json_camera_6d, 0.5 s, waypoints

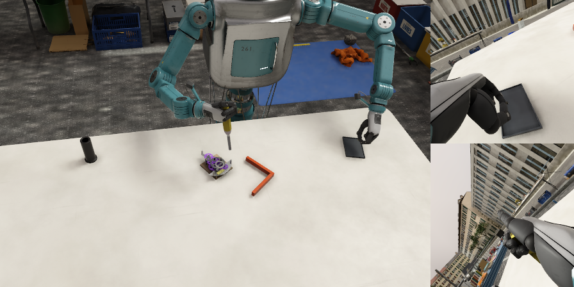R 92 -137 1260, 94 -34 8, 30 67 -68, 0, tips 67 94 80, 22 37 67, 5 33 57. L 606 -9 1540, -35 67 65, -13 -72 68, 0, tips 18 -39 106, 19 -51 108, 7 -44 66. Base. Camera 1876, 4 -69 -72
{"right": {"position": [0.092, -0.137, 1.260], "rotation": [-0.183, -0.664, -0.725, 0.299, 0.665, -0.684], "gripper": 0.000, "thumb": [0.067, 0.094, 0.080], "index": [0.022, 0.037, 0.067], "middle": [0.005, 0.033, 0.057]}, "left": {"position": [0.606, -0.009, 1.540], "rotation": [-0.927, -0.155, -0.342, -0.129, -0.724, 0.678], "gripper": 0.000, "thumb": [0.018, -0.039, 0.106], "index": [0.019, -0.051, 0.108], "middle": [0.007, -0.044, 0.066]}, "base": [0.000, 0.000, 0.000]}

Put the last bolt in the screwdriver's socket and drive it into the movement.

{"right": {"position": [0.141, -0.155, 1.282], "rotation": [-0.378, -0.630, -0.679, 0.398, 0.552, -0.733], "gripper": 0.000, "thumb": [0.064, 0.096, 0.080], "index": [0.022, 0.039, 0.060], "middle": [0.005, 0.038, 0.055]}, "left": {"position": [0.510, -0.019, 1.503], "rotation": [-0.815, -0.288, -0.502, -0.091, -0.792, 0.603], "gripper": 0.000, "thumb": [0.021, -0.058, 0.093], "index": [0.024, -0.033, 0.094], "middle": [0.007, -0.045, 0.063]}, "base": [0.000, 0.000, 0.000]}
